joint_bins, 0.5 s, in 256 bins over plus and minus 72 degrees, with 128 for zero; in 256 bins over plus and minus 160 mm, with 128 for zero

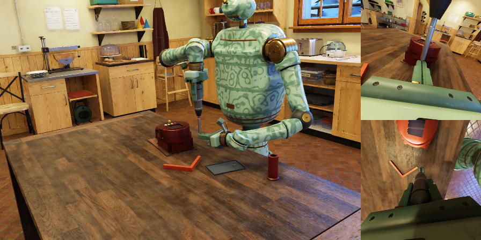R joints 90 1 -78 91 129 -127 27, 403 67 291, 0 1 -100, -96 -29 0, 36. L joints 5 27 -21 96 127 -63 105, 400 78 107, 25 -96 -11, -97 -25 1, 1. Torso joints 349. Base. Camera 1244 1215 615, -52 -80 -29, -83 56 -6

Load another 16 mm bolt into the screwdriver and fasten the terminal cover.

138 129 118 128 129 144 181 59 128 128 128 128 128 128 128 0 128 128 128 128
